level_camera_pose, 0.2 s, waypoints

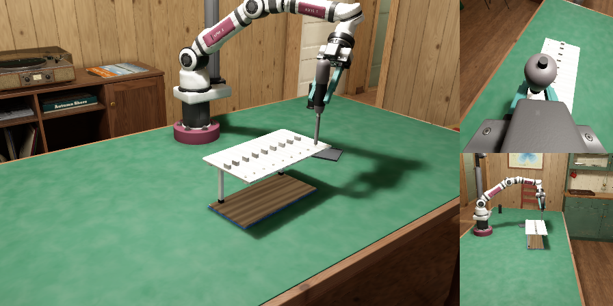R 228 298 1004, -38 76 -54, -82 0 57, 29. Camera 570, 0 41 91, 100 0 0
R557575501462576446418500557029

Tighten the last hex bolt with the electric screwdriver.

R557575501463576446418500557000
